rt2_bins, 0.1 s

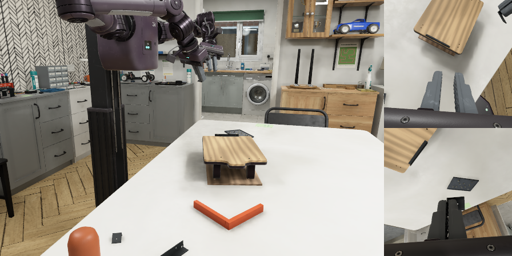R 413 -158 323, 22 54 -81, -86 50 10, 1. L 413 37 348, 23 -56 -79, -81 -57 16, 15. Base. Camera 663 -1196 395, -26 93 -25, 96 27 1

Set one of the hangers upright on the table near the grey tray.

0 131 138 131 135 134 117 255 129 130 128 121 135 138 219 128 128 128
